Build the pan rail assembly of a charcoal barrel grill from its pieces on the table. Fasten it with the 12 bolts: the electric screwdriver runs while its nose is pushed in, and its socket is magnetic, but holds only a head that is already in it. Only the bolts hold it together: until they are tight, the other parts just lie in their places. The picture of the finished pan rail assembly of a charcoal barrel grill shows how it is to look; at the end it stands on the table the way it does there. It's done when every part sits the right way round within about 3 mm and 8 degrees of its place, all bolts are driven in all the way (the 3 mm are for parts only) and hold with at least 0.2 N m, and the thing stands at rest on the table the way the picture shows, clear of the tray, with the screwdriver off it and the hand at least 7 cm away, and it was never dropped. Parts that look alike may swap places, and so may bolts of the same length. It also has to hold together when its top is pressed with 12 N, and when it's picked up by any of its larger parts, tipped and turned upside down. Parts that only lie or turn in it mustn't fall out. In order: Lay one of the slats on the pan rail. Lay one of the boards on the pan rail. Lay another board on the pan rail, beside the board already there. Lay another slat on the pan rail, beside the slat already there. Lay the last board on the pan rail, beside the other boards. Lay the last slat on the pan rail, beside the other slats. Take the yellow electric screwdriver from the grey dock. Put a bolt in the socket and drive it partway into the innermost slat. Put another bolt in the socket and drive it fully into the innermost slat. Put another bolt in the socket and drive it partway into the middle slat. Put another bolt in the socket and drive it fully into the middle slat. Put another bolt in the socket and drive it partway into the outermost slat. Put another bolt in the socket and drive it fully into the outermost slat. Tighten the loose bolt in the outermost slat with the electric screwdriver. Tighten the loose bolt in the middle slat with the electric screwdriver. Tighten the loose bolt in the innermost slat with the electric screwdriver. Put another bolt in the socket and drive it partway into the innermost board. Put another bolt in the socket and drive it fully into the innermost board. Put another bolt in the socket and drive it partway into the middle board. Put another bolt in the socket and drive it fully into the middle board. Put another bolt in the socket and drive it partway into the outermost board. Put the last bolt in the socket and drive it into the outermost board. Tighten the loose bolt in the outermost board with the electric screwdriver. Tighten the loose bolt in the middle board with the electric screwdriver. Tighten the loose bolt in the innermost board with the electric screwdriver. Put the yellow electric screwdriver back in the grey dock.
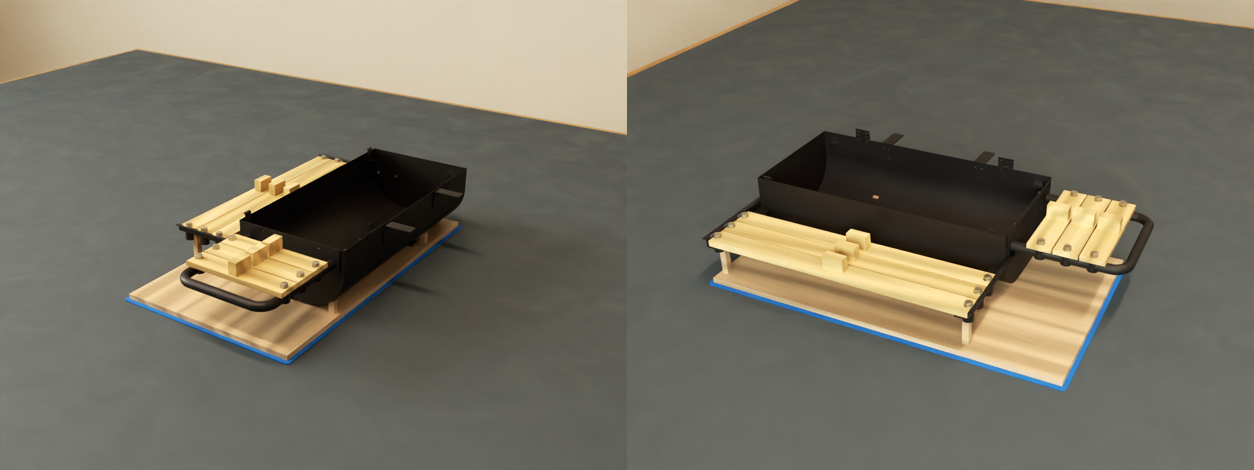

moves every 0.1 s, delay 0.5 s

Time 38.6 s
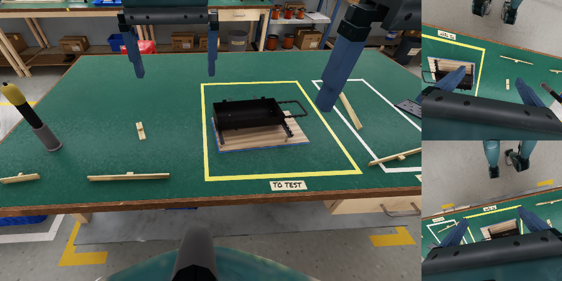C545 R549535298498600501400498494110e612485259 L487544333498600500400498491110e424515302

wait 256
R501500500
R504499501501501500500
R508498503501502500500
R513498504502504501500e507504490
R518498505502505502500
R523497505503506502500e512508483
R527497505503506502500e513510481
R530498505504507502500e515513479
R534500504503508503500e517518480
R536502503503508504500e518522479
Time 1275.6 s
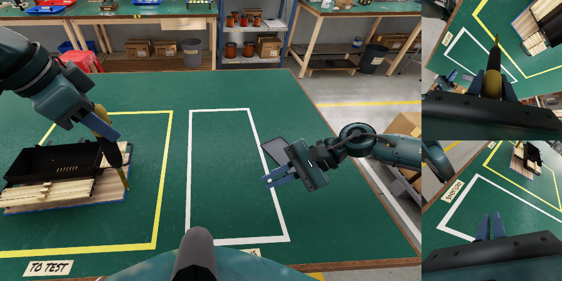C545 R537610322424564494451449571009e629554275 L453566320529592527432500573035e378542268

R519495500512481487500 L444499497501486500500
R519495500511480486500 L444497498501486500500e498499467
R519494500510480486500e500494503 L444497498501486500500
R519494500509479486500 L445498498502486500500
R520493500508479487500 L444498498502486500500
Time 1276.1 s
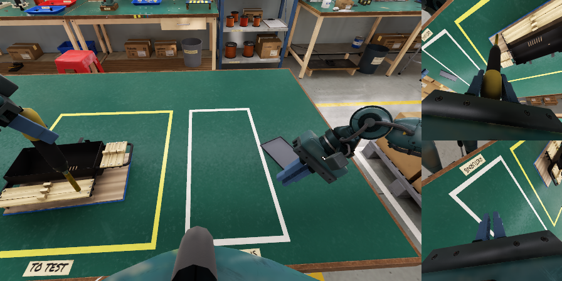C545 R546607322442581495423448536009e630550274 L424567318521592534416500554035e370541243

R520494499506479487500 L444499497502486499500e502499482
R519494500506479487500e498495505 L447499497501487499500
R518494500505479486500 L453501498501488500500
R516494500504481487500 L464505499501491500500
R514495500503484490500 L480515499501495500500
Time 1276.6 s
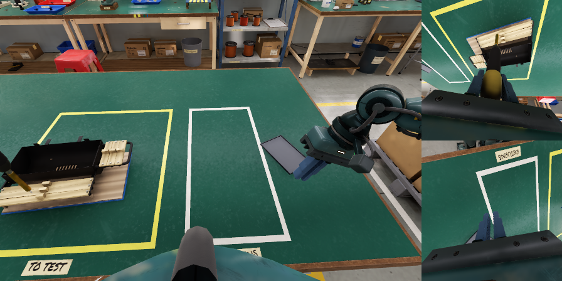C545 R557603322465594496406465496009e630545275 L395565316512591540405499531035e369538226

R511496500502487492500 L493521499
R508497500502491494500 L500521499
R504499500501495497500 L501516500
hold
R501500500 L501501500
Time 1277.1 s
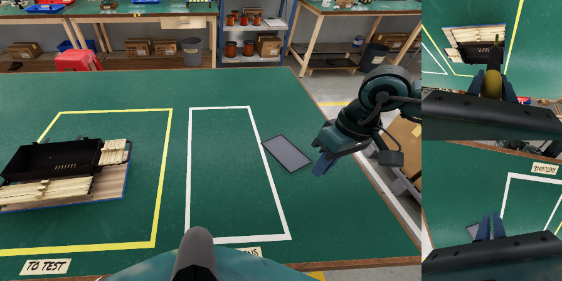C545 R567598322489599498410489458009e629541276 L369564315504590544401500510035e370536219

R501500500500500500500
hold
hold
hold
hold
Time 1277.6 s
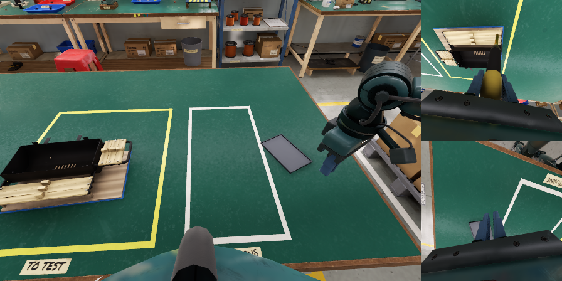C545 R570597322498600500416498445009e629541277 L368574315504589545400500508035e370535217

hold
hold
hold
hold
hold
hold
hold
hold
hold
hold
hold
hold
R500500500
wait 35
L498500499
L496500499
L495501499
L495501499
L495502499
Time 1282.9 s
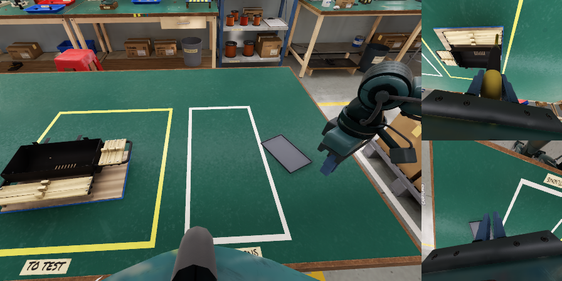C545 R570597322498600500416498445009e629541277 L368574315504589545400500509035e370535217

L495502499
L497502499
L499501500500499500500
L500501500
L500501500
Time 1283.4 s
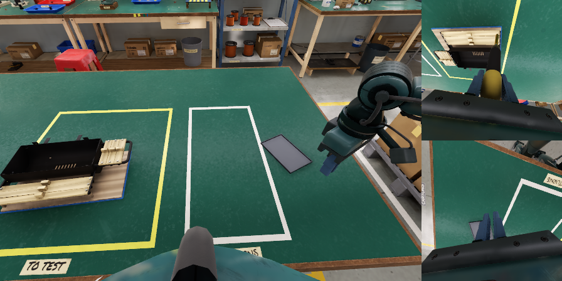C545 R570597322498600500416498445009e629541277 L365574314504589545400500508035e370535217

L500501500
L500499500
hold
hold
hold
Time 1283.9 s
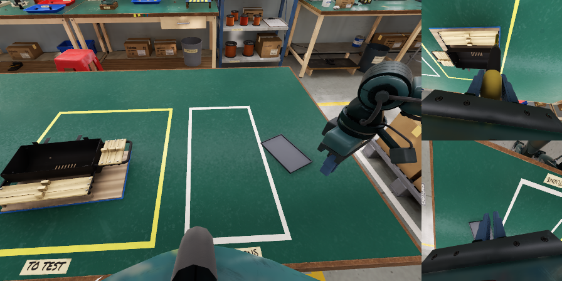C545 R570597322498600500416498445009e629541277 L364576314503589545400500508035e371535216

hold
hold
hold
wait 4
L500498499
hold
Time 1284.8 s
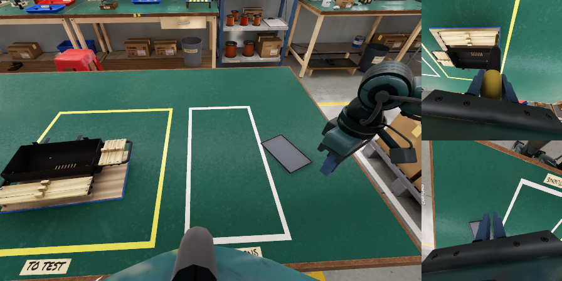C545 R570597322498600500416498445009e629541277 L364576314503589545400500508035e370535216

L500499499
L500501500
L500502500
L500503500
L500499500
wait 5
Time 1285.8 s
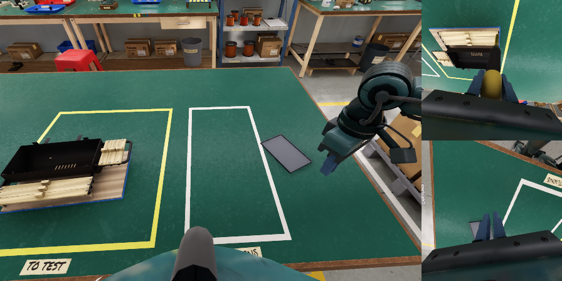C545 R570597322498600500416498445009e629541277 L364576314503589545400500508035e370535216

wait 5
L501498499
hold
L500500499
L500501499
L500502499
L500499500
hold
hold
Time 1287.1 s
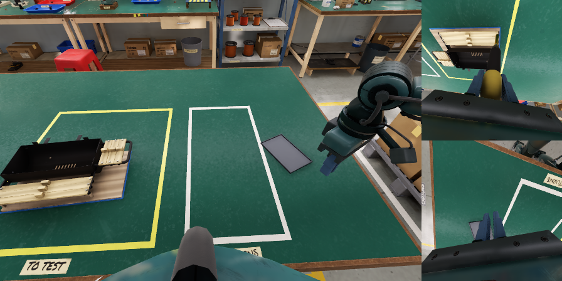C545 R570597322498600500416498445009e629541277 L365576314503589545400500508035e371535216

hold
hold
hold
hold
hold
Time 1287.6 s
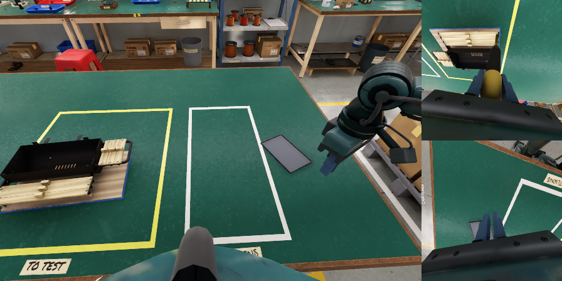C545 R570597322498600500416498445009e629541277 L364576314503589545400500508035e371535216

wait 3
L501497500
hold
hold
L501500500
L500501500
L500501500
L500501500
hold
hold
L500501500
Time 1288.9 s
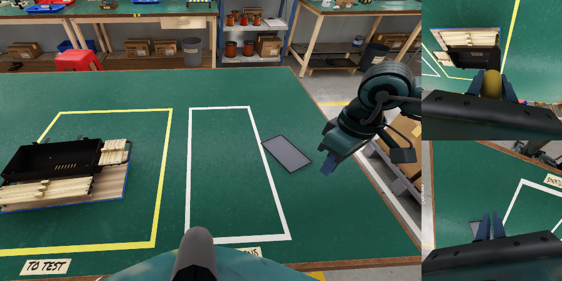C545 R570597322498600500416498445009e629541277 L365575314503589545400500508035e371535216

L500499500
hold
hold
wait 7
L500497500
L501493500
